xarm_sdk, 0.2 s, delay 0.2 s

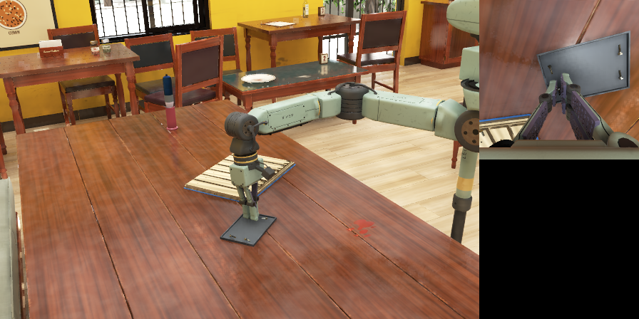R 743 -264 22, -4 9 -100, 90 44 0, 6. Base. Camera 1226 836 690, -35 -85 -39, -92 40 -5
arm.set_servo_cartesian([743.0, -264.4, 21.9, 179.8, -5.7, 116.0])
arm.set_gripper_position(44)
base.move(0.0, 0.0, 0.0)

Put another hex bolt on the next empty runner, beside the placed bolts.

arm.set_servo_cartesian([738.2, -273.7, 41.7, 179.9, -5.5, 116.5])
arm.set_gripper_position(3)
base.move(0.0, -0.2, 0.0)
